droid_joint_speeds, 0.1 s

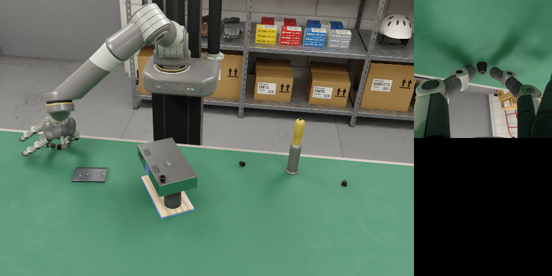R joints -4 57 -50 108 9 47 0, 378 -377 27, -38 -29 -88, 46 -88 9, 24, tips 0 -25 176, 30 122 159, 0 22 178, -30 124 157. Torso joints 705. Base. Camera 1731 296 1031, -82 -7 -56, -11 99 3

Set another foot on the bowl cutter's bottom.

[0.01, 0.02, 0.01, -0.01, 0.01, 0.00, 0.00, 0.90, 0.000, 0.028, -0.011, 0.000, -0.028, 0.023, 0.000, -0.040, -0.015, 0.000, -0.025, 0.020, 0.000, 0.000, 0.000, 0.00]
